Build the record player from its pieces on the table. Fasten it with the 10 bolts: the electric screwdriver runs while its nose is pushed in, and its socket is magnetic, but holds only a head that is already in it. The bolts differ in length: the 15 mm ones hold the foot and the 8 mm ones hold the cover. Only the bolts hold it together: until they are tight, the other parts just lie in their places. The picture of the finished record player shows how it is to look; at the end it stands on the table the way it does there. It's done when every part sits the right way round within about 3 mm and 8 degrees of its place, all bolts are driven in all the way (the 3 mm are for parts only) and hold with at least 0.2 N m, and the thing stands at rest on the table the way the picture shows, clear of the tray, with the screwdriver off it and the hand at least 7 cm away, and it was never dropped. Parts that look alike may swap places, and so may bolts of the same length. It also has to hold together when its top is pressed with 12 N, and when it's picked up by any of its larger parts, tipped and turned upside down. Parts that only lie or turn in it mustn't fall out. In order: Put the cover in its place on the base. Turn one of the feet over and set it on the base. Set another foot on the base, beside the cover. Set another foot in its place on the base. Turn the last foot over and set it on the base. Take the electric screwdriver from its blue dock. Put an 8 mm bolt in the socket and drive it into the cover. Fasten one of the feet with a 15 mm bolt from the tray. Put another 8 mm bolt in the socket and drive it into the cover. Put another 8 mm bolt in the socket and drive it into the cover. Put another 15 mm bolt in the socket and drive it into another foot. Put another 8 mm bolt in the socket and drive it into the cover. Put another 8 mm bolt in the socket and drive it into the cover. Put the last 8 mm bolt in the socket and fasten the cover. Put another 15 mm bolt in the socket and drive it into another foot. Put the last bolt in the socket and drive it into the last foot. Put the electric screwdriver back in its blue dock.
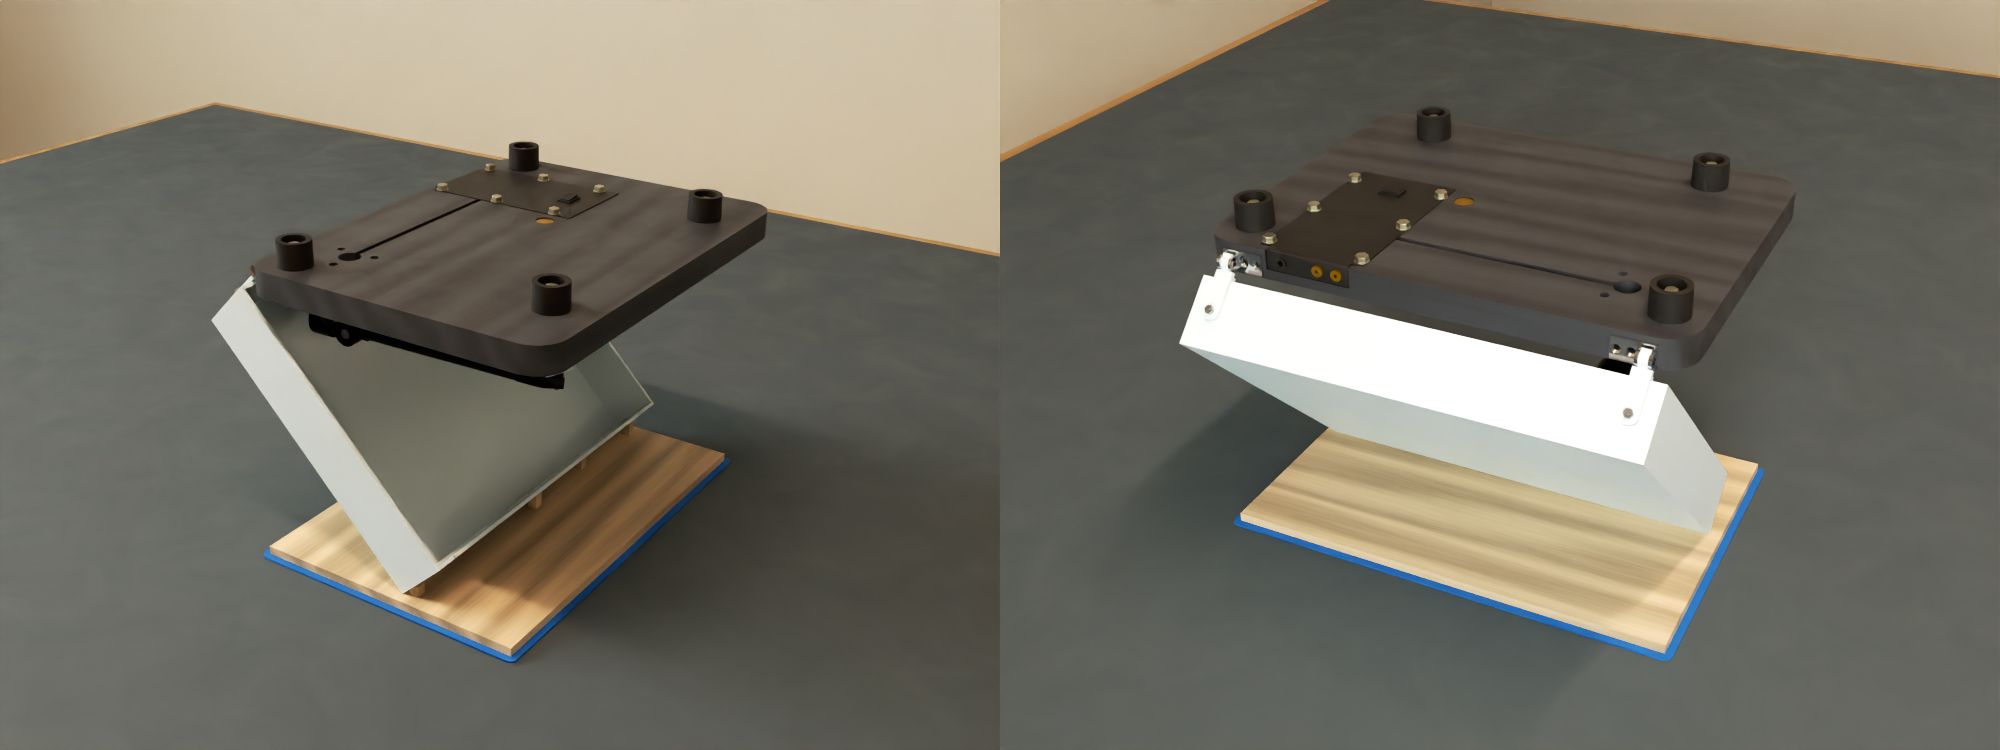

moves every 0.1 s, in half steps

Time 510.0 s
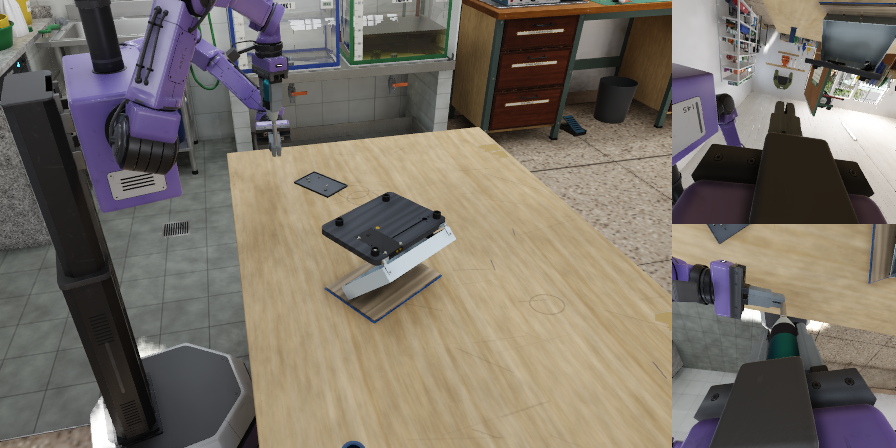C533 R460623570498600498556499417035e436539497 L459653571518510402598500518002e387601652

R498500501500544500500e500500500
R498502501500552500500
R498502501500556500500e497500499
R500502500501554502500e497498499
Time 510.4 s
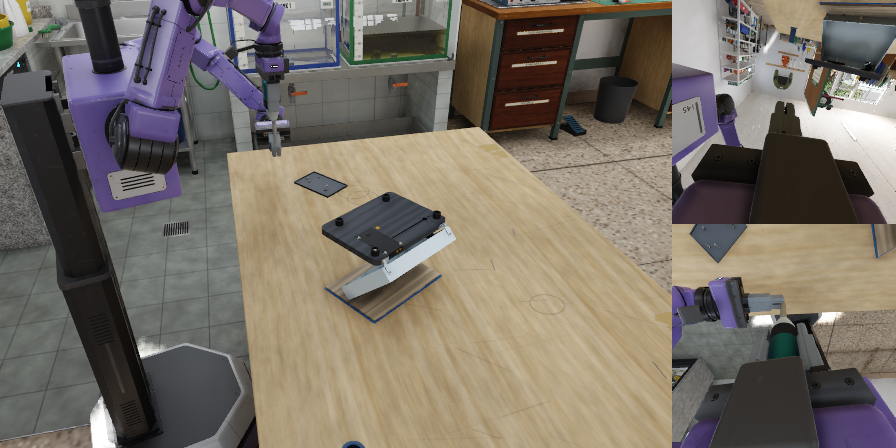C533 R459624570498600498532499405035e436539497 L459653571518510402598500518002e387601652

R498500501500542500500
hold
hold
hold
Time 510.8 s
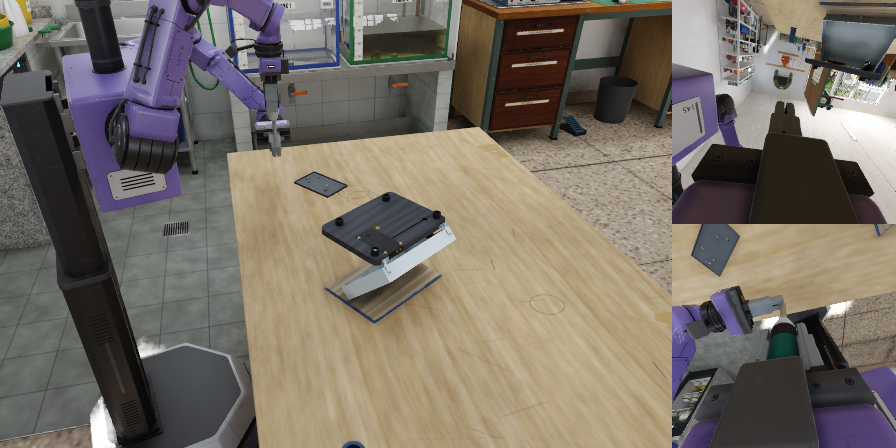C533 R459624571498600498518499402035e435539497 L459653571518510402598500518002e387600652

R499500498
hold
hold
R499500498501502502500
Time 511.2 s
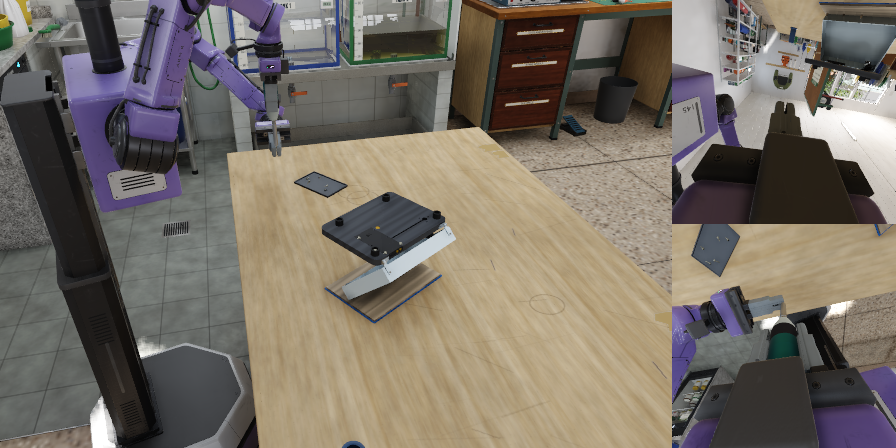C533 R459624570498600498518499402035e435538497 L459653571518510402598500518002e387600652

R500500500500516500500e507502495
R498500501500532500500e511502495
R498500501500546500500
R498500501500552500500e505500497
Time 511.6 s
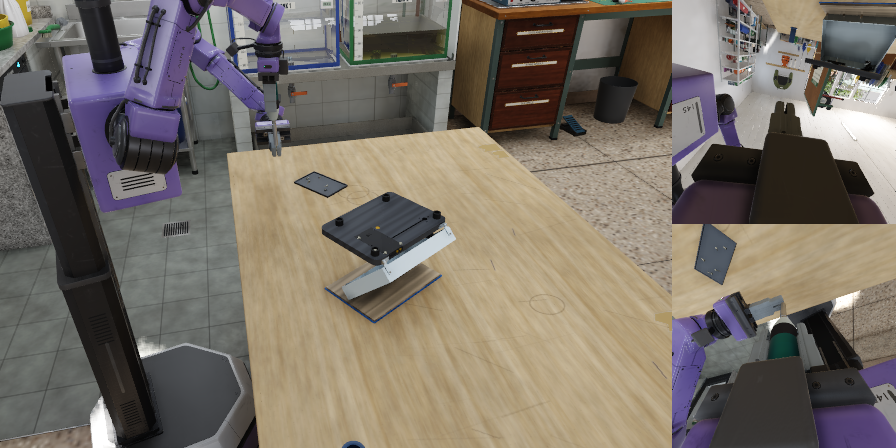C533 R459624571498600499503499400035e435539497 L459653571518510402598500518002e387600652

R500500500501554502500e505500497
R498500501501552502500
R500500500501540502500
hold
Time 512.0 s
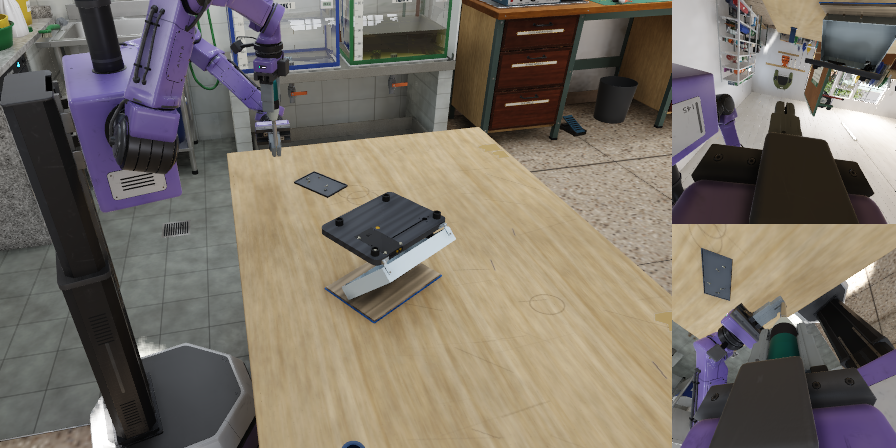C533 R459624571497600500477499403035e435538497 L459653571518510402598500518002e387600652

hold
hold
hold
hold
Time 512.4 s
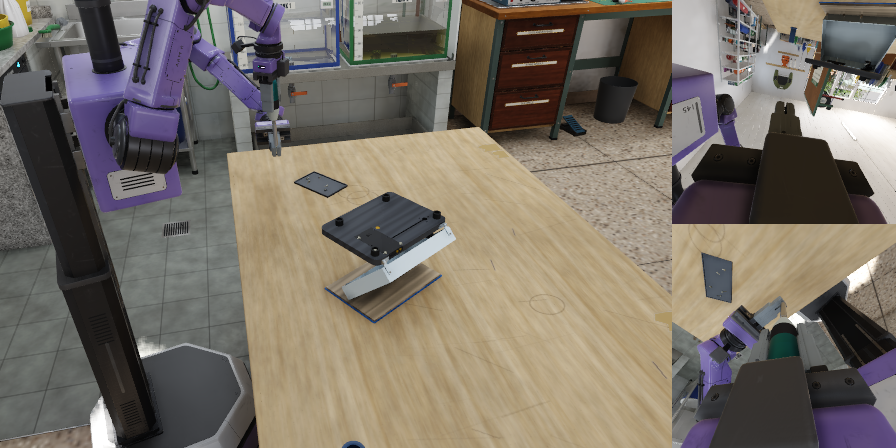C533 R459624571497600500475499403035e434538497 L459653571518510402598500518002e387600652

hold
R499500498500502500500
R497500499500516500500e512504497
R498500501500532500500
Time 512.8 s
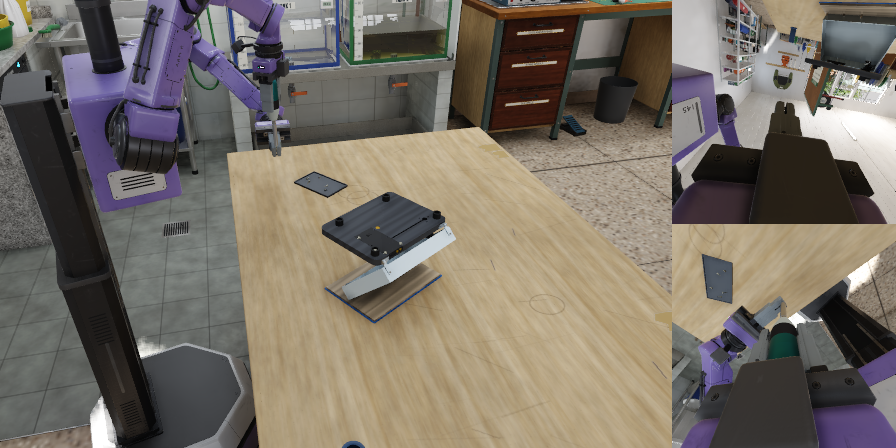C533 R459624571497600500471500404035e434538497 L459653571518510402598500518002e387600652

R500500500498546501500e508502497
R500498500499552503500e509502496
R500500500501554502500
R499500498500552500500
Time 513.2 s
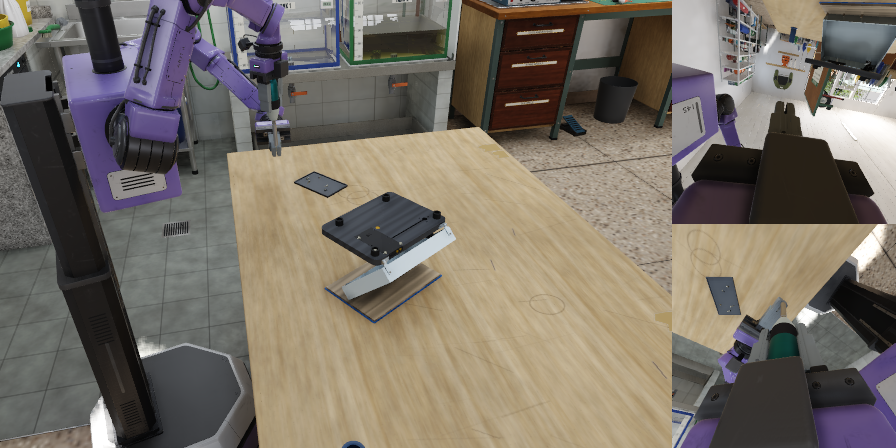C533 R459624571497600501447499415035e435538496 L459653571518510402598500518002e387600652

R499500498500540500500
hold
hold
hold
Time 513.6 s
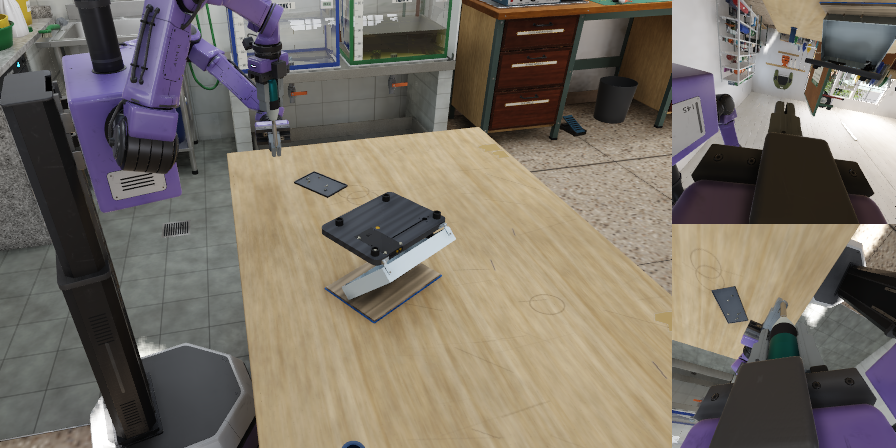C533 R459624571498600502436500423035e433538497 L459653571518510402598500518002e387600652

hold
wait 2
R497500499498502501500
R498500501498516501500e507502500
R500500500498532501500e512504499
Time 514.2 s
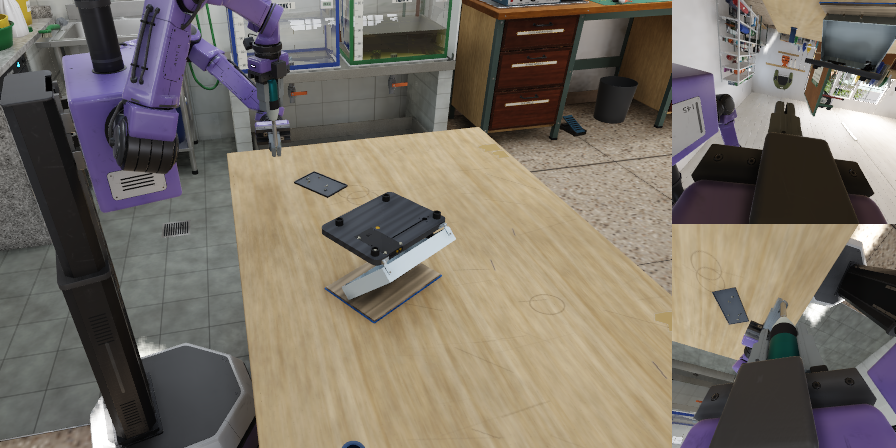C533 R459624571498600501434500425035e433538497 L459653571518510402598500518002e387600652

R500500500499546503500
R502500499499552503500
R502500499499556503500
R500500500498554501500
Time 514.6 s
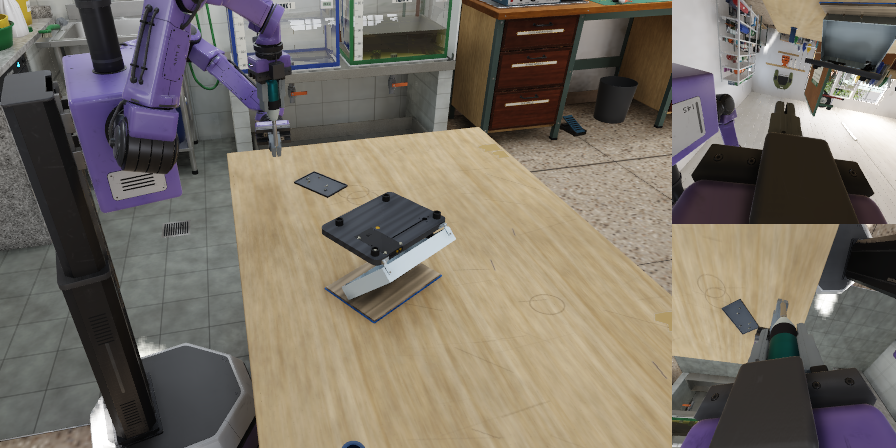C533 R459624572498600502416499446035e432538497 L459653571518510402598500518002e387601652

R500500500500540500500
hold
hold
hold
